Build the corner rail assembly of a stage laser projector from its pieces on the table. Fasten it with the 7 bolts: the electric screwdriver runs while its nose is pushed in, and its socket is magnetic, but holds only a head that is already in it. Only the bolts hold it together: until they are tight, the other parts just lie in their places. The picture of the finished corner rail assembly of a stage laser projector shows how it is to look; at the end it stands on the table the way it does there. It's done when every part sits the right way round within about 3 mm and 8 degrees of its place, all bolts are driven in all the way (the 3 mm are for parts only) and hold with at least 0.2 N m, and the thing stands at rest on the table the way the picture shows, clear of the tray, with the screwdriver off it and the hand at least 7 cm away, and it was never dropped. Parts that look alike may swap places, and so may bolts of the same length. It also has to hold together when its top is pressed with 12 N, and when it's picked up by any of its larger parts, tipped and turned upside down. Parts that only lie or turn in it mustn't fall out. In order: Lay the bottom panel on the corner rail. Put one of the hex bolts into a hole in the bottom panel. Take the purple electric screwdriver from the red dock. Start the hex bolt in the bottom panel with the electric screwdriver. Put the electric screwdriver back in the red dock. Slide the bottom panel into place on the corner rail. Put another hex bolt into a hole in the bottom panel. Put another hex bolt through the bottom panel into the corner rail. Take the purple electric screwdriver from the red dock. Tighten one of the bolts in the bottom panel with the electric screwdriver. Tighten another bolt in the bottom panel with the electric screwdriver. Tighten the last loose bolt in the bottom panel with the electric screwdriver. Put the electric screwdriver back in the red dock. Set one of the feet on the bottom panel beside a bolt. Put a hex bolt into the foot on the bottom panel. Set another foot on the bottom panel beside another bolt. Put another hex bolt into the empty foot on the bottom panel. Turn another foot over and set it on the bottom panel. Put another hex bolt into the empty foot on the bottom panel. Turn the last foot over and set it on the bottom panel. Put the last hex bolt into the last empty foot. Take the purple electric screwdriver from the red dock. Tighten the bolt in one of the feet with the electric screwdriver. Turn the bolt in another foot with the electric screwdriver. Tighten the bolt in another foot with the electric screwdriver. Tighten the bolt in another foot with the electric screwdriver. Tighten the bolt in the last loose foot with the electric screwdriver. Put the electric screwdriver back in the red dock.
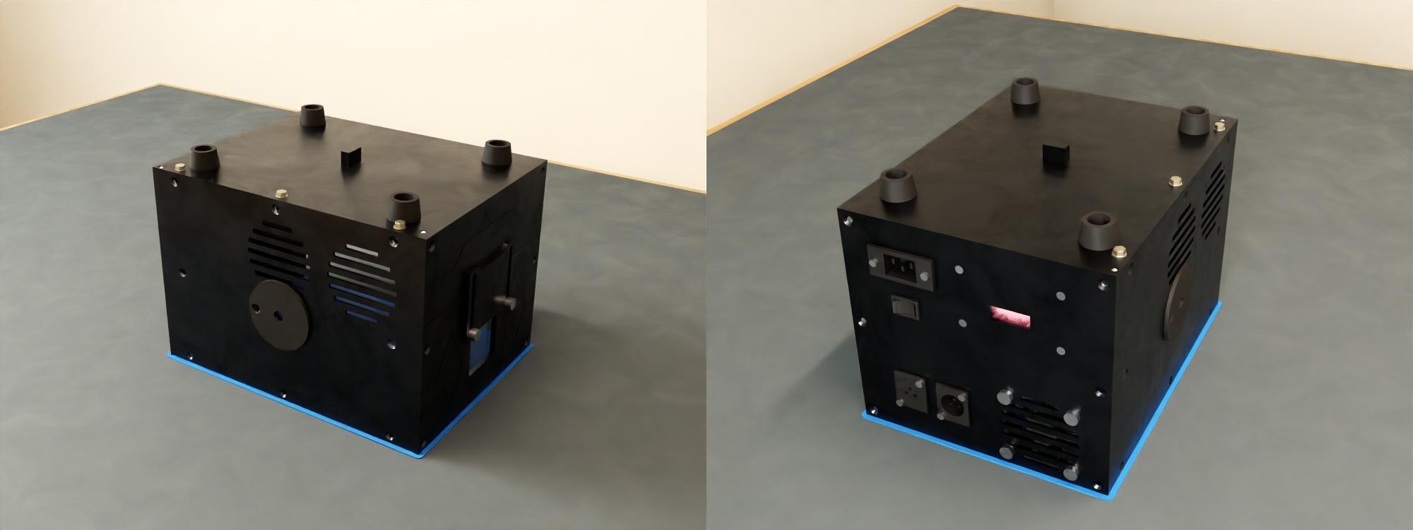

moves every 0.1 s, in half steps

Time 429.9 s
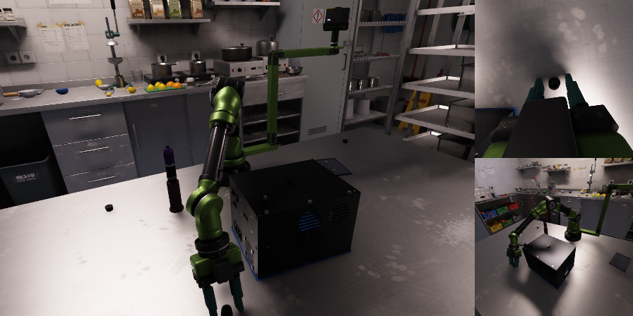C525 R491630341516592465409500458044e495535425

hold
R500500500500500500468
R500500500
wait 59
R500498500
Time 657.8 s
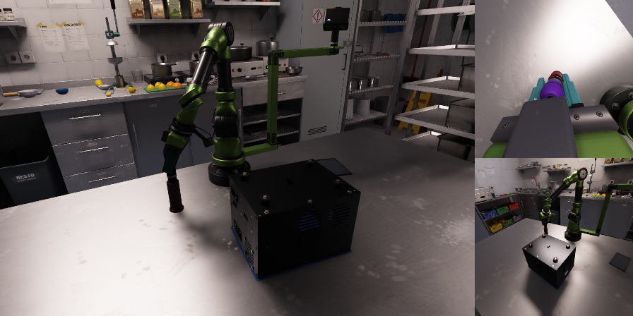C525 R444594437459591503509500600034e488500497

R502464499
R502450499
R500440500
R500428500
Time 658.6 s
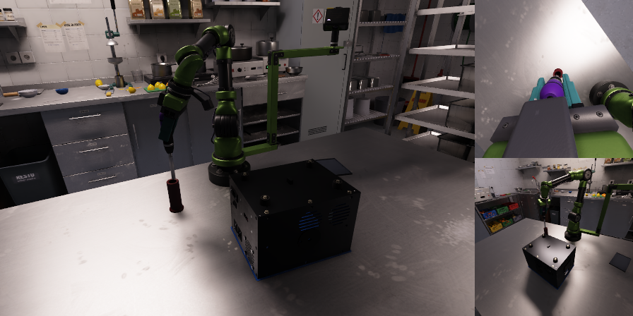C525 R447565435459591502505501600034e489502508

R539430467500482500500
R552442459500476500500
R562452455501472502500
R574458455499470503500
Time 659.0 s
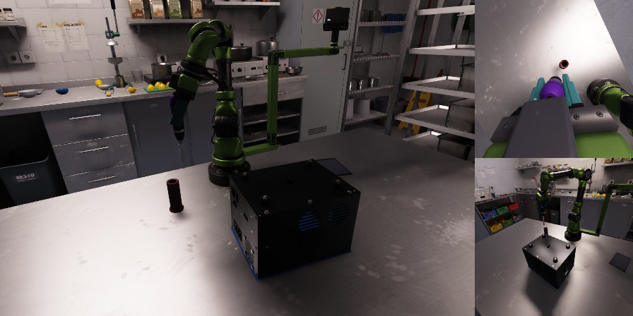C525 R459554426459591494487500599034e489502507

R580462458498470501500
R584466461500470500500
R588472463500470500500
R591476468500470500500
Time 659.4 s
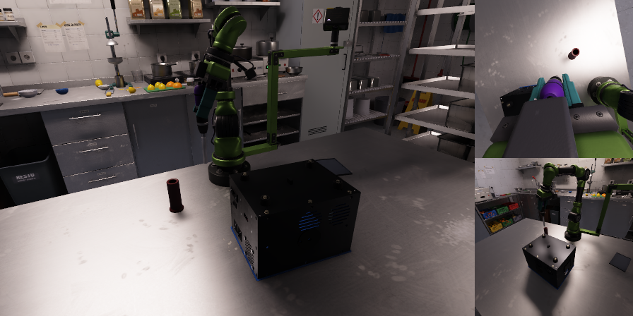C525 R477547419461591485465500594034e488501504

R590480471499472498500
R586484471499474498500
R579488473500474500500
R567492476500478500500
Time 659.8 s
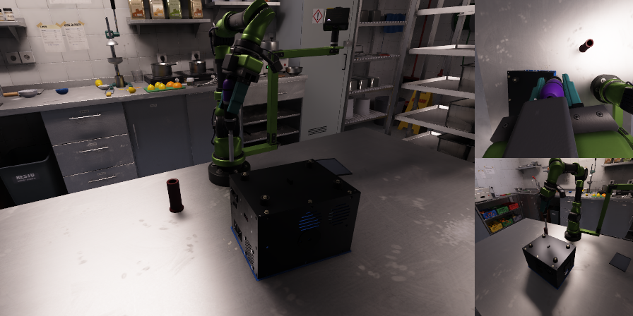C525 R495544413465591478448500585034e489500499

R550496479498484501500
R532500483498490501500
R518500487500494500500
R509500492
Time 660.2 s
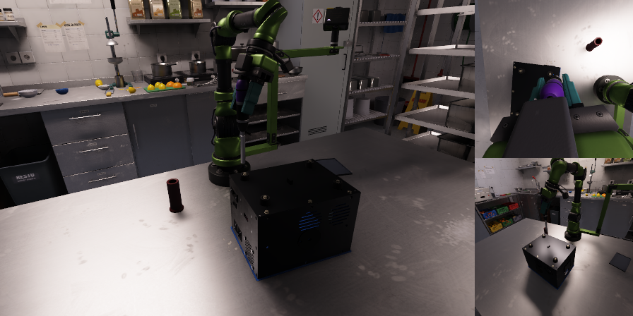C525 R501544410466591475442500582034e490500495

R505500497
hold
R500498500
hold
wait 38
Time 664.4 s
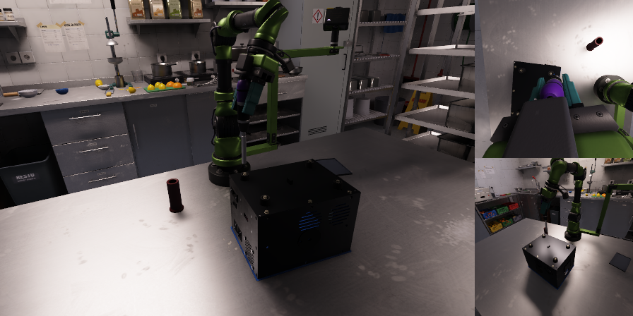C525 R502544410466591475442501582034e490500494

R500500496
R500502488
R500504477
R501506471
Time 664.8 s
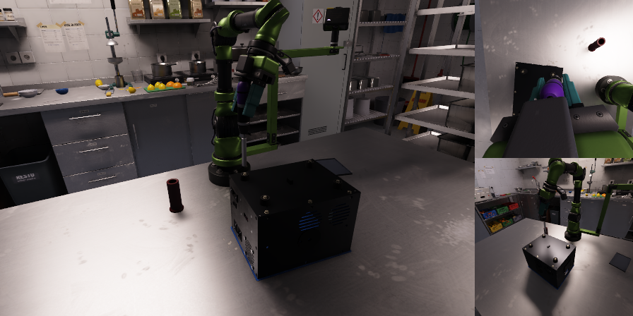C525 R502545406466591476442500582034e490500492

R500510472
R499510479
R501508490
R501506497
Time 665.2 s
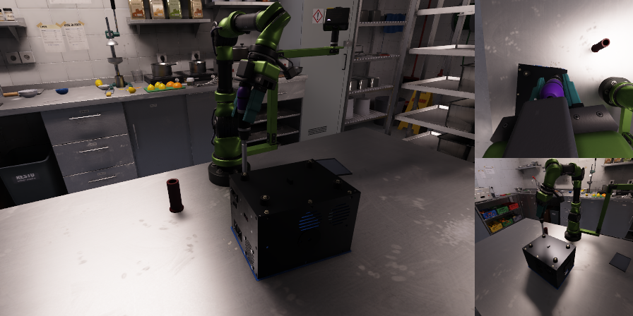C525 R502547403466591475442500582034e491500488

R500506500
R500504500
hold
R501500502
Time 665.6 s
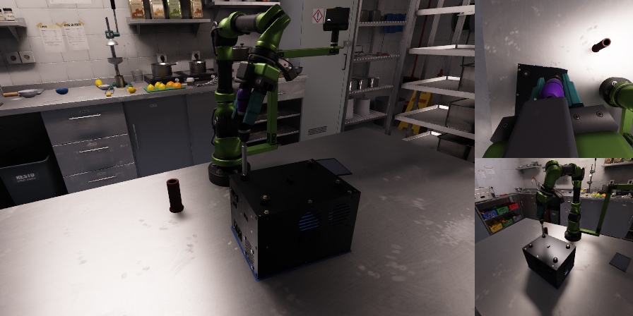C525 R502548403466591475442501582034e491500488

hold
hold
R500500500
hold
hold
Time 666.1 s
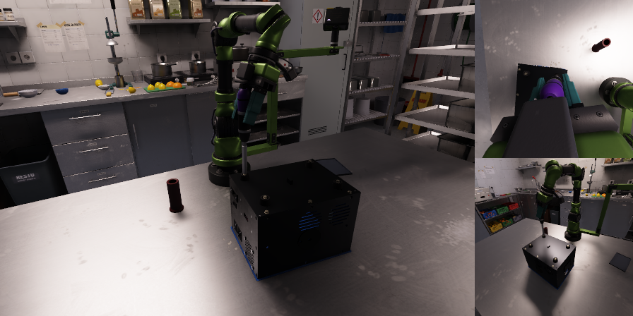C525 R502548403466591475442501582034e491500488

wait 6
R500504500
R501506502
R501508502
R502508499
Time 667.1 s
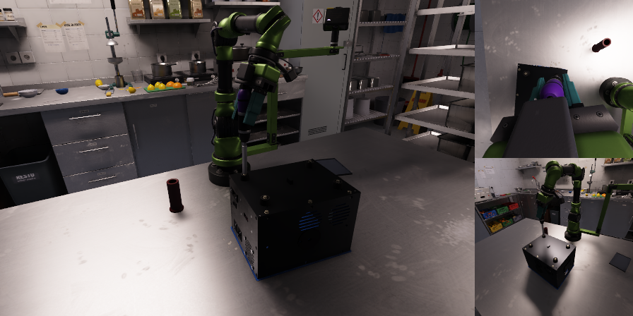C525 R502548403466591475442501582034e491500488

hold
R500506500
hold
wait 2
R500502500
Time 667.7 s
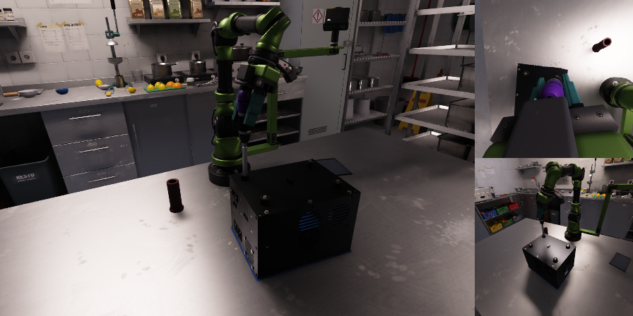C525 R502549403466591475442501582034e491500488

R500500500
R500498500
R500496500
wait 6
R498496501
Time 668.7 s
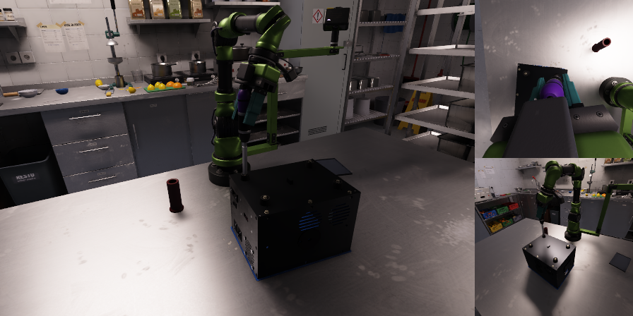C525 R502548403466591475442500582034e491500488

R499496505
R498498508
R501498509
R501498509
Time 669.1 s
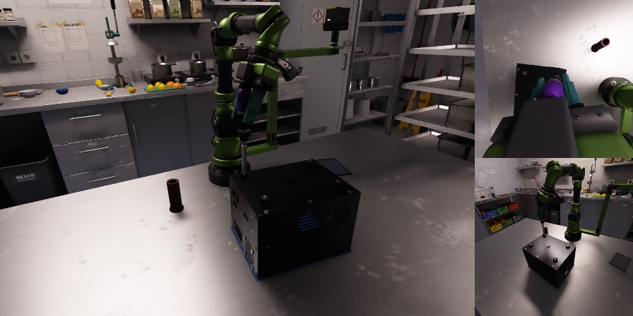C525 R502548404466591475442501582034e491500489

R501498509
R501500509
hold
R499502503
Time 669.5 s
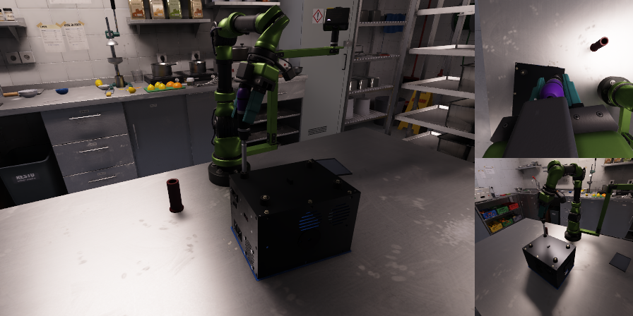C525 R502548406466591475442501582034e491500491

R500504500
R500504500
R500504500
hold
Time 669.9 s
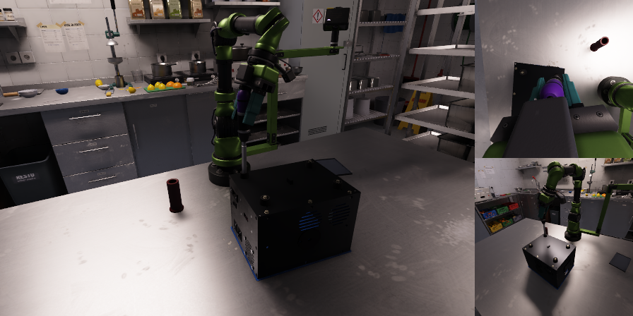C525 R502549406466591475442500582034e491500491

R500500500
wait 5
R500502500
R500506500
R500506500
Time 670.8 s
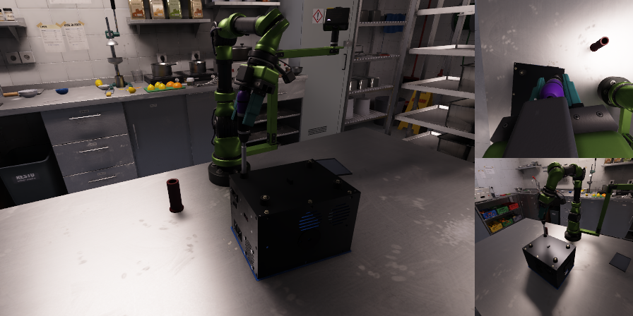C525 R502550406466591476442500582034e491500491

R500508500
R501508502
R503508501
hold
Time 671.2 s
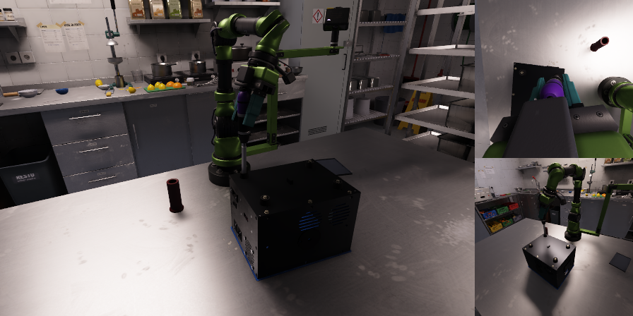C525 R502550406465591475442500582034e491500491

R502508499
R501510502
hold
hold
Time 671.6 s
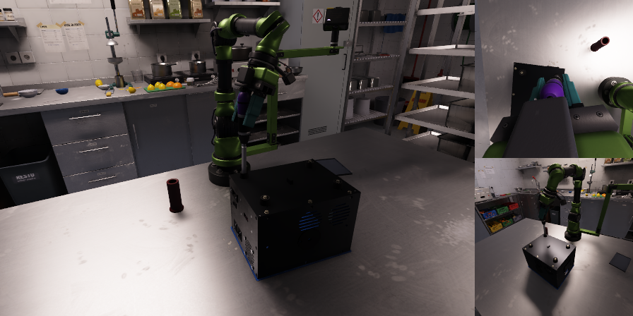C525 R502550406466590475442501582034e490500491

hold
R502510499
hold
hold
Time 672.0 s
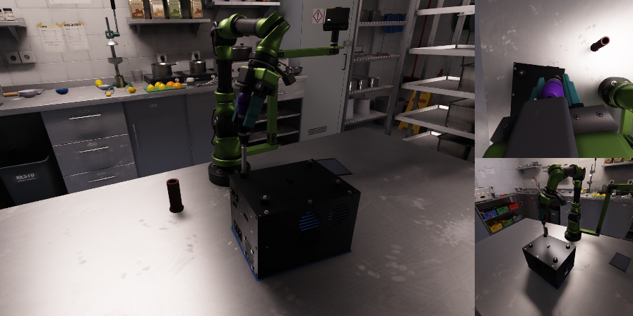C525 R502551406465590475442500582034e491500491

hold
R501508502
R501510502
hold
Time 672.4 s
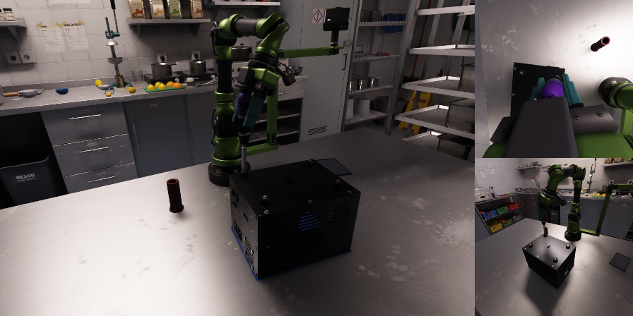C525 R502551406466590475442501581034e490500491

hold
R500510500
hold
hold
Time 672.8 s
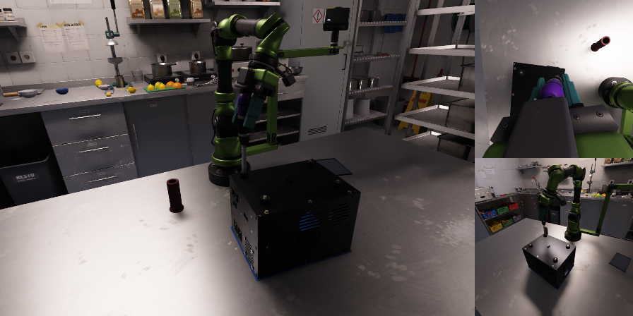C525 R502551406466591475442501581034e491500491

R501510502
hold
hold
hold
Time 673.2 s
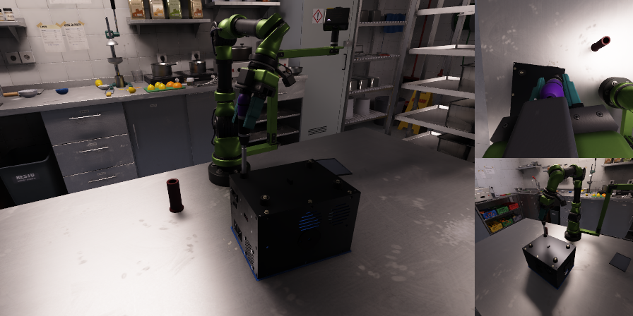C525 R502551406466590475442501582034e490500491

hold
hold
hold
hold
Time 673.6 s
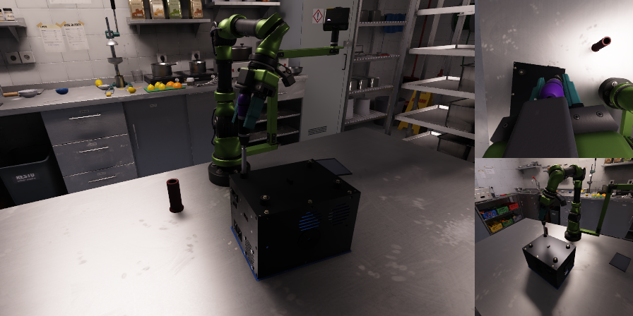C525 R502551406466590474442501581034e490500491

R501510502502502499500
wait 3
R500510500
hold
hold
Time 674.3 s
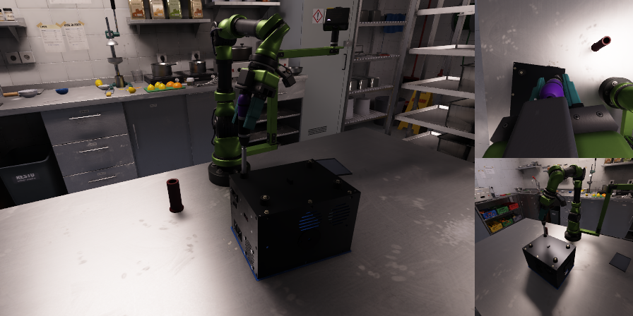C525 R502552406466590474442501581034e490500491

R501510502
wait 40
R500508500
R500502500
R500496500
R500486500
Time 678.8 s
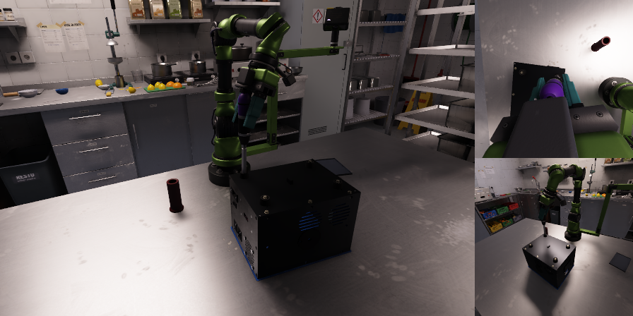C525 R502551406466590475442501581034e491500491

R502478496501502497500
R507468489501504497500
R511470475501506497500
R519474458501512497500
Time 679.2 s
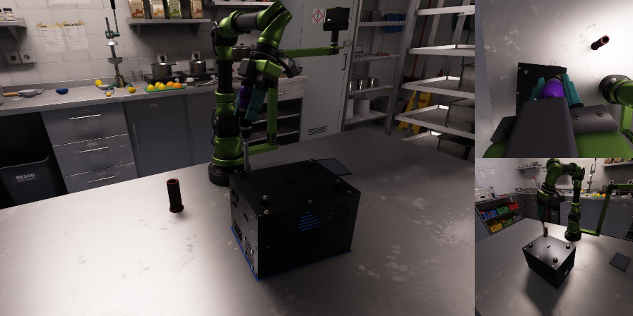C525 R503546403467591476444501583034e491500487

R526480442502516499500
R531490432500518500500
R529498429499518498500
R524504436497516499500
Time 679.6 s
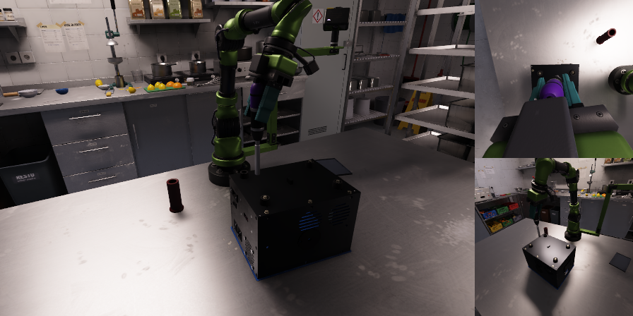C525 R510543390465592482455501589034e496503469

R518506449497512499500
R510504466498506501500
R505502481
R502500492500502500500
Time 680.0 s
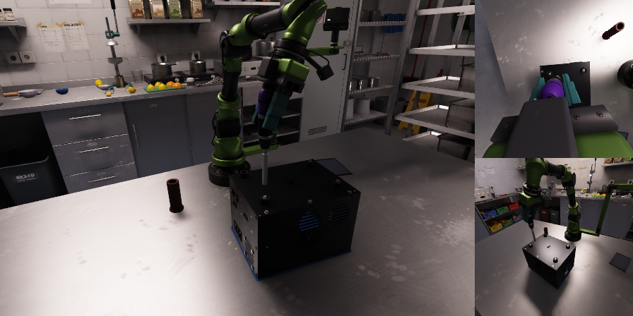C525 R512544382464592483461502592034e500507460

R500500496
hold
R500498500
hold
hold
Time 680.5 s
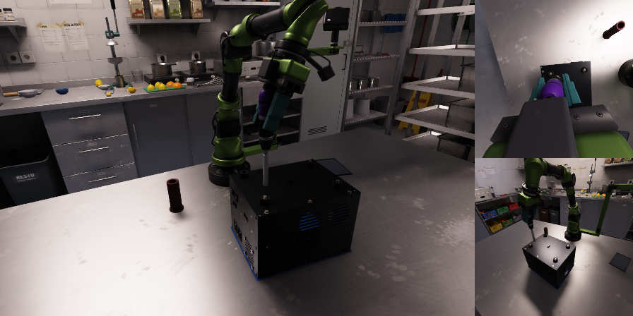C525 R512545381464592483461501592034e500507459

R500498500
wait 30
R500500496
R498500489
R495502477
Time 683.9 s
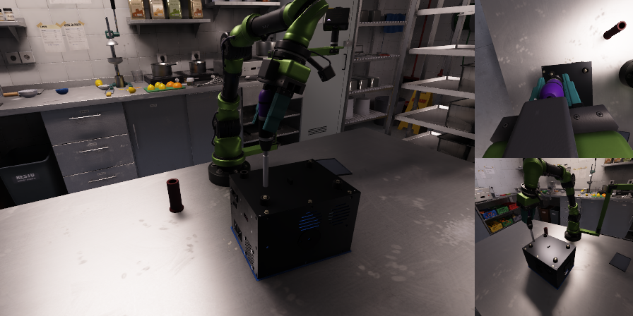C525 R512545380464592483461502592034e500507458

R496504470
R497508472
R497510480
R499508491
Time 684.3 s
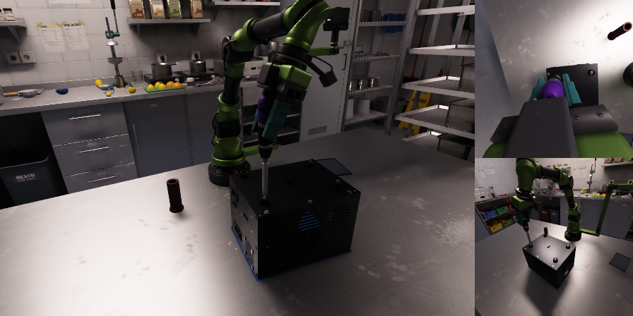C525 R511547374464592483461501592034e501510453

R501508497
R502506499
R500504500
R500504500
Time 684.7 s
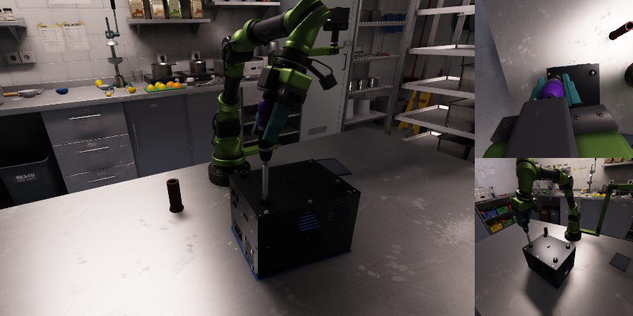C525 R511548374464592483461502592034e501510453

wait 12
R500502500
R500500500
R500496500
R500494500
R500492500
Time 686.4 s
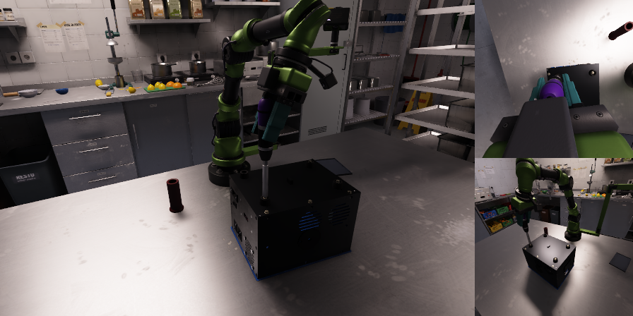C525 R511547374464592483461501592034e501510453

hold
R499498503
R499502503
R500504500
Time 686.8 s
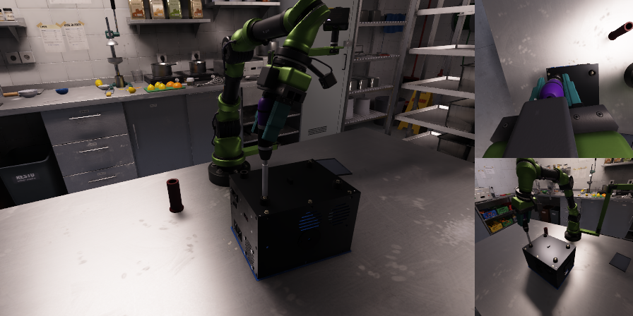C525 R511547374464592483461502592034e501510453

R500506500
hold
hold
hold
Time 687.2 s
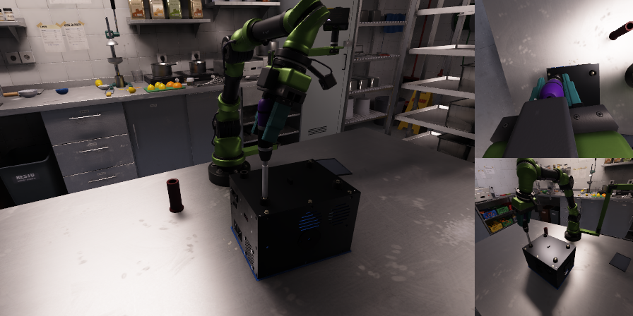C525 R511548374464592483461502592034e501510453

hold
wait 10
R500500500
R500496500
R500494500
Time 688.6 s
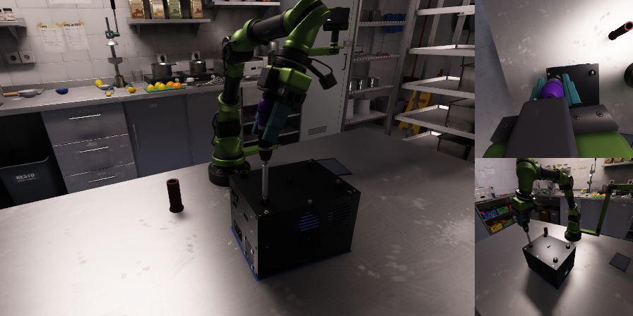C525 R511547374464592483461501592034e501510453

R500492500
hold
R500498500
R500502500
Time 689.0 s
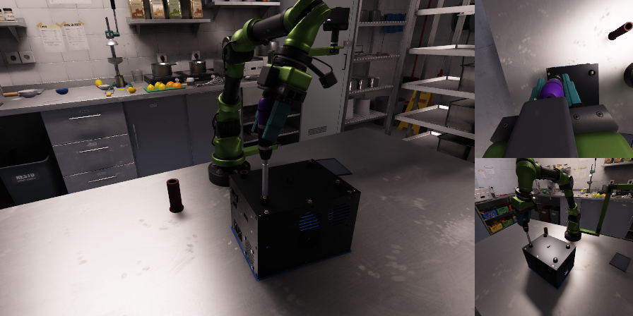C525 R511547374464592483461501592034e501510453

R500504500
R500504500
R500502500
R500502500
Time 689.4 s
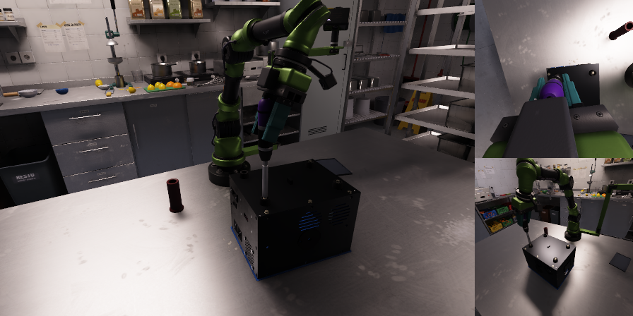C525 R511548374464592483461502592034e501510453

hold
hold
hold
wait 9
R500500500
